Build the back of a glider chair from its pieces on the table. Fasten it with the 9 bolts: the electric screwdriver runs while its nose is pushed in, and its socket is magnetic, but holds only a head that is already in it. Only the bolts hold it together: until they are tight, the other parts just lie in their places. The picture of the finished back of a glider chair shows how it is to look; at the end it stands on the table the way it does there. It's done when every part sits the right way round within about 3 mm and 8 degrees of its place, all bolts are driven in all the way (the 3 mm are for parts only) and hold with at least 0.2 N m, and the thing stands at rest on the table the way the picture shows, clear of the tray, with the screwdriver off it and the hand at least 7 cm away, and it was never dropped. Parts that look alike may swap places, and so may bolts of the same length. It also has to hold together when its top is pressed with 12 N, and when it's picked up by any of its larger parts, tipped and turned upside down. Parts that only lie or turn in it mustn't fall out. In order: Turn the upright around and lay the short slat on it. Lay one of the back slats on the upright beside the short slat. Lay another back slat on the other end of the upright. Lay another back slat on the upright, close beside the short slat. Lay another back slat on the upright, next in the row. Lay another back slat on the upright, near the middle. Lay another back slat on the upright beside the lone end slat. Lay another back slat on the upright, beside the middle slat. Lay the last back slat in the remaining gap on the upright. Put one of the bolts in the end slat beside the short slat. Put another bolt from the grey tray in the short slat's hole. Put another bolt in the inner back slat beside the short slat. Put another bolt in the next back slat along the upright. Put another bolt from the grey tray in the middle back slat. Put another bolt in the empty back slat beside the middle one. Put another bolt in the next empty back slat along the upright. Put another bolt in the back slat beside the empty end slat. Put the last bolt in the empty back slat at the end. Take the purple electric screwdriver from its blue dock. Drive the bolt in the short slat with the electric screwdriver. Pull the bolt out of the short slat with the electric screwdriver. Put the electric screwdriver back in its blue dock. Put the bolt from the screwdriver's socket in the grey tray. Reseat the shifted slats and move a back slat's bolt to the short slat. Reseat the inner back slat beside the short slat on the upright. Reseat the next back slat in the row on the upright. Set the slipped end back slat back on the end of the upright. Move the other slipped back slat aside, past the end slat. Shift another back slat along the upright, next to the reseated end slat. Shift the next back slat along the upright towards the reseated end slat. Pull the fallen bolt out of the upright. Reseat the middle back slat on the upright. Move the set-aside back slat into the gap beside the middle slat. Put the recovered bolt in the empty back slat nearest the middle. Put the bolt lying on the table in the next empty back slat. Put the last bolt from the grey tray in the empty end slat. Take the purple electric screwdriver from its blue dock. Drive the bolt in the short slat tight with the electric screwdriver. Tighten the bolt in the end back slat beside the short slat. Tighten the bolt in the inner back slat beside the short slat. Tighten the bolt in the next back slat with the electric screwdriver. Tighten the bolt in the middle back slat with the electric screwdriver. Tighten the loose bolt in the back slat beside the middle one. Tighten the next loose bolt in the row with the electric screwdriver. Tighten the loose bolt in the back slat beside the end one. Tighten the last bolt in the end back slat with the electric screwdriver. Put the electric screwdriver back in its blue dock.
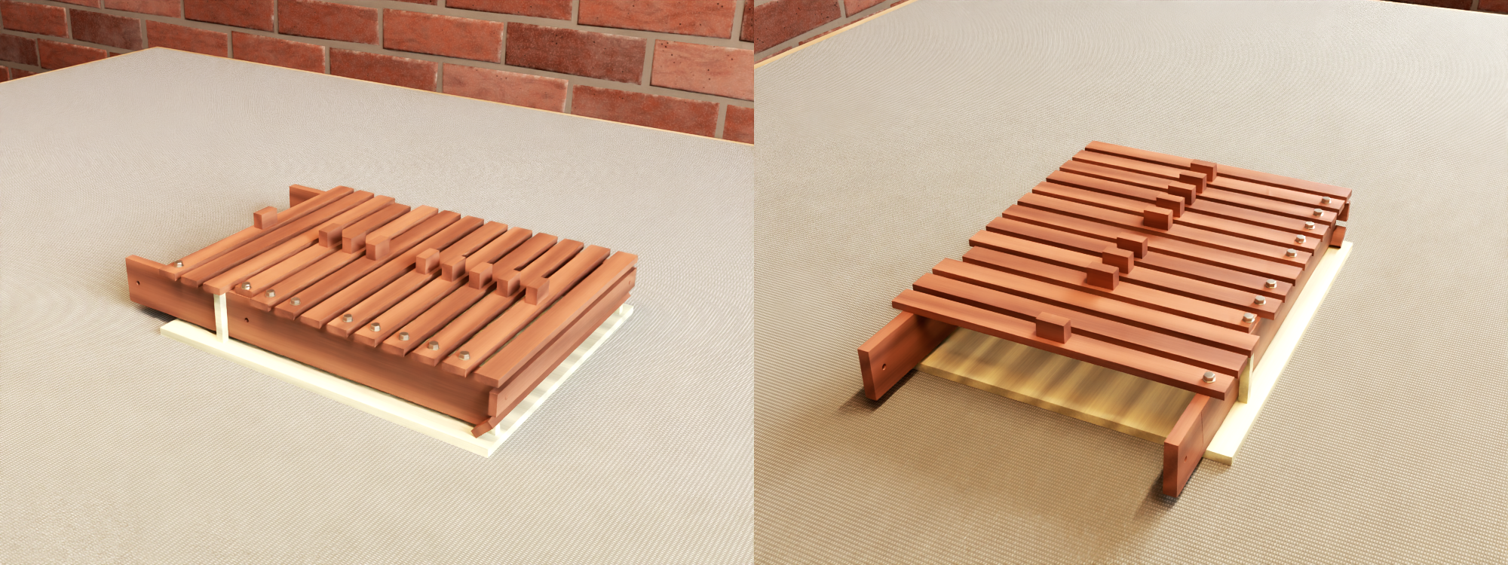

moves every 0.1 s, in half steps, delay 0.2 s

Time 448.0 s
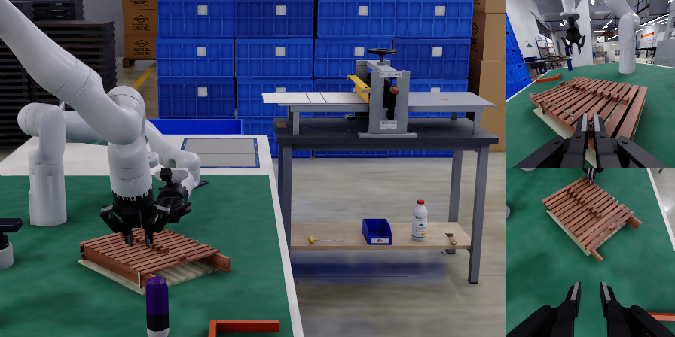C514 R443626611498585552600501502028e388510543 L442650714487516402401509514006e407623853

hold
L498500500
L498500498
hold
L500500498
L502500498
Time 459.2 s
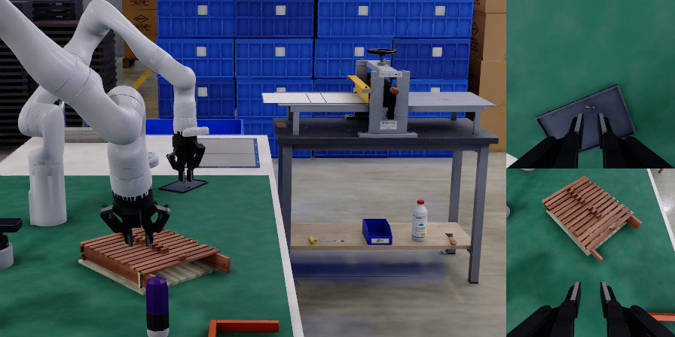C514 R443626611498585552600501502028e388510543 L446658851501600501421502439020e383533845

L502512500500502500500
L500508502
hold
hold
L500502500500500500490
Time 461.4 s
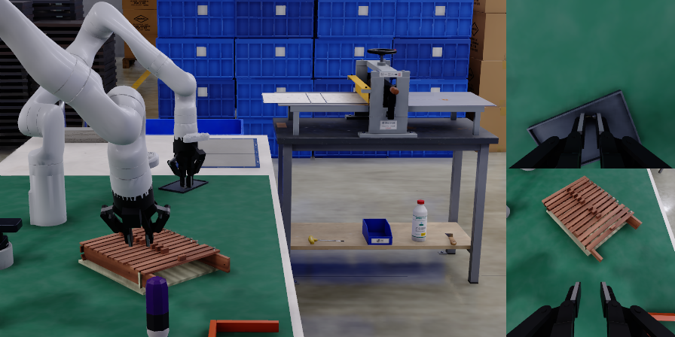C514 R443626611498585552600501502028e388510543 L447662849501600501420501440014e385534845

L498510502
L500512502
L500510500
L500504500500500500514
L500502498500500500506
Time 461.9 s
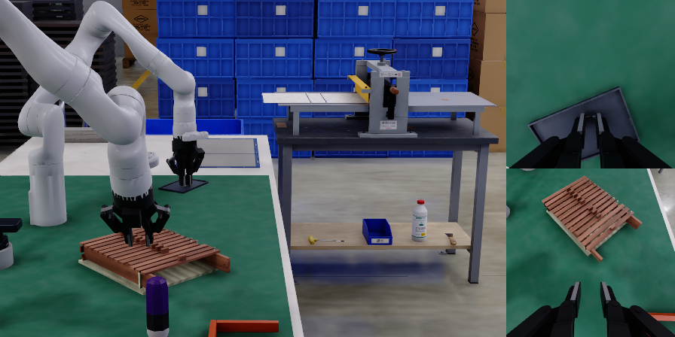C514 R443626611498585552600501502028e388510543 L446661850501600501420502440014e384534845

hold
hold
L500496502
L500486500
L500476500
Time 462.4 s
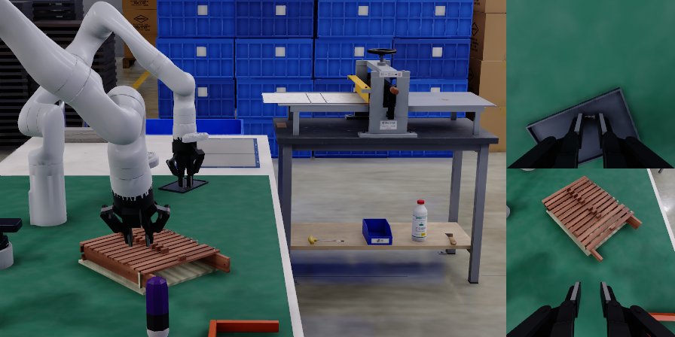C514 R443626611498585552600501502028e388510543 L446662850502600501420502440021e385534845

L500474500
L500480500
L502486500
L500492502
hold
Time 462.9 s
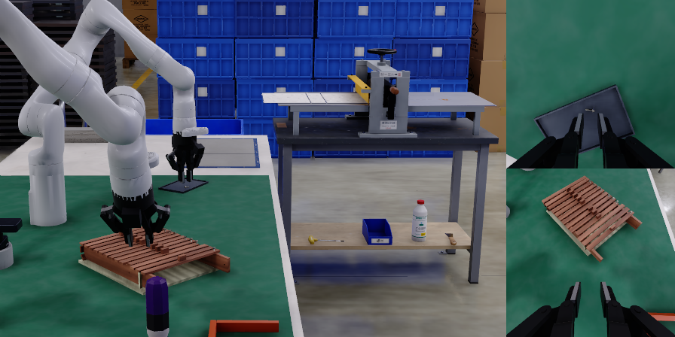C514 R443626611498585552600501502028e388510543 L446657850502600501420502440021e383531844

hold
hold
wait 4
L502500498500512500500
L502500498500526500500
L500502498500538500500
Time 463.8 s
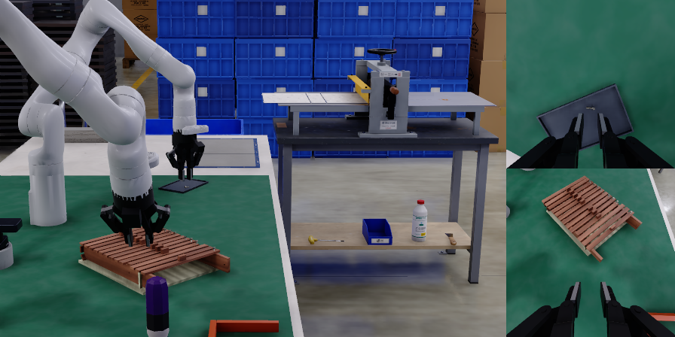C514 R443626611498585552600501502028e388510543 L446656850502600501420502440021e383531844

L498502498500546500500
L499500496500552500500e488516516
L500498498500552500500
L500500498500552500500
L500502498500550500500
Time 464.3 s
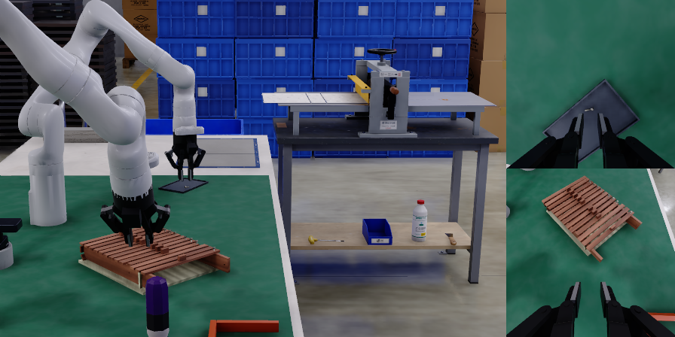C514 R443626611498585552600501502028e388510542 L446656850502600500404502472021e380534846

L502500498500552500500e492518515
L502500498500552500500
L500498500500550500500
L500498498500550500500
L500498498502552500500e494518513
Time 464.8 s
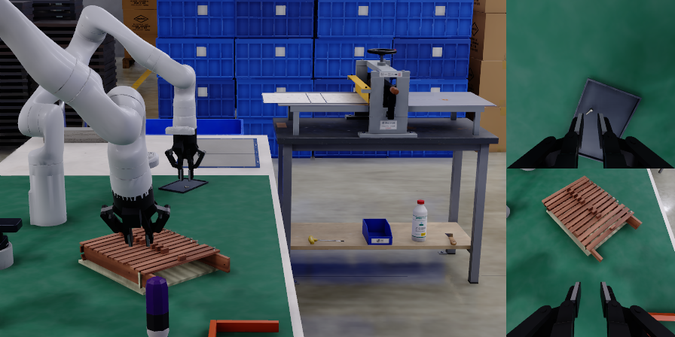C514 R443626611498585552600501502028e388510542 L446656849502600499402502521021e378538850

L499502496500552502500
L500502498500550502500
L502500500500548500490
L500500500500540500500
L500500498500530500500
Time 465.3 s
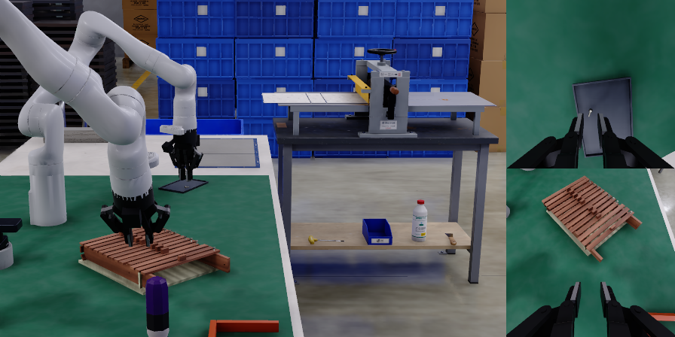C514 R443626611498585552600501502028e388510542 L447656849501600499423502564021e376542853

L500500500500516500500
hold
hold
hold
hold
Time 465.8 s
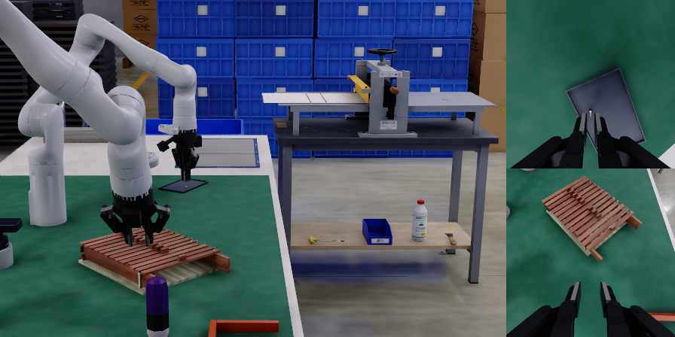C514 R443626611498585552600501502028e388510543 L447656849501600498440502580011e375544854

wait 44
L498504498
L495512497
L493520495500498500500e497512506
L493522495
L493520495500498500500
L498516498
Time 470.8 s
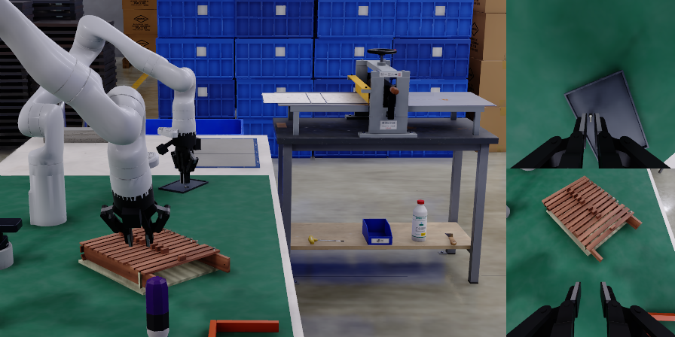C514 R443626611498585552600501502028e388510543 L446659848501600498439502579011e375545855

L500514498
L500508500
L500504500
hold
L500504500500500500495
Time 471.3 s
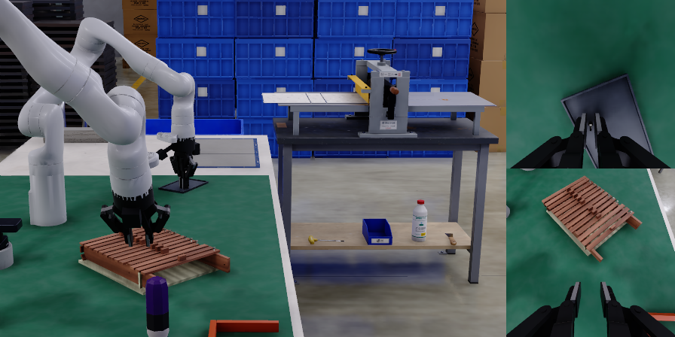C514 R443626611498585552600501502028e388510543 L445662848501600498438502579011e376547856

L500504500500500500495
L500504500500500500495
hold
L500500500
L500490500
L500480498
L498474500
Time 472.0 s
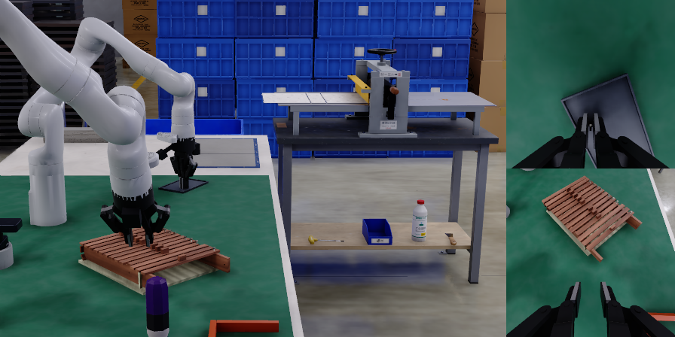C514 R443626611498585552600501502028e388510543 L445662847501600498439502579006e376547856

L496480501
L496486501
L498490498
hold
hold
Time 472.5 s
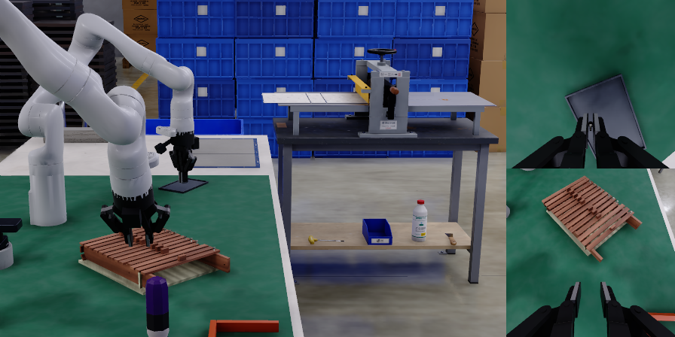C514 R443626611498585552600501502028e388510543 L445657847501600499439502579006e374544854

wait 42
L500488500
L500470498e491488495
L496462474494496499500
L493472432484492498500
L489482405478490499500
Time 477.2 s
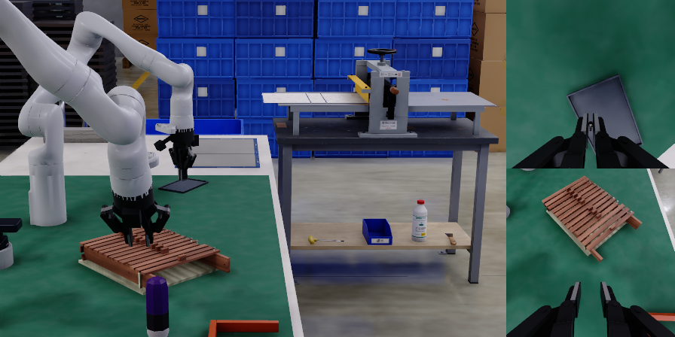C514 R443626611498585552600501502028e388510543 L445654847501600499439502579006e373542853

L488484397478490499500e486498500
L485486393476488499500
L485488391474488500500
L483484393474488502500
L481480392472488502500e487508506
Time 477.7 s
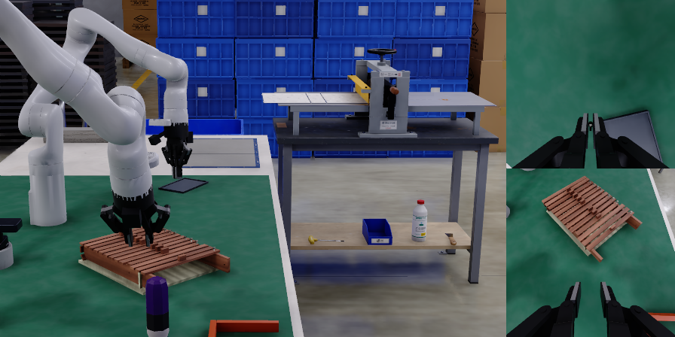C514 R443626611498585552600501502028e388510542 L442648827503599483433514573006e369540852

L481476392472488504500
L481478392472486504500
L483478391473486506500e497516510
L483480393471486506500
L485482395469486508500
